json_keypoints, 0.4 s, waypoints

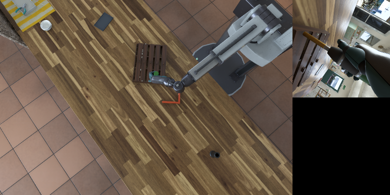R 705 -225 165, -32 -91 -27, 95 -30 -11, 0, tips 64 97 78, 21 44 87, 5 34 82, -11 34 77, -28 41 74. Base. Camera 1005 122 1434, -11 -17 -98, -79 61 -2
{"arm": {"points": [743.1, -115.7, 196.7, 695.6, -222.0, 165.8, 714.5, -227.9, 163.6], "thumb": [64.2, 96.8, 78.2], "index": [21.3, 43.6, 87.5], "middle": [4.9, 34.4, 81.7], "ring": [-11.2, 33.9, 77.3], "little": [-27.5, 41.3, 73.5]}, "base": [0.0, 0.0, 0.000]}

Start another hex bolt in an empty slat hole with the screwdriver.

{"arm": {"points": [741.2, -116.0, 197.7, 694.5, -222.3, 165.8, 713.5, -228.2, 163.8], "thumb": [64.9, 95.5, 79.4], "index": [21.3, 41.4, 81.7], "middle": [5.0, 33.7, 73.9], "ring": [-11.4, 33.7, 71.9], "little": [-27.4, 40.5, 71.6]}}
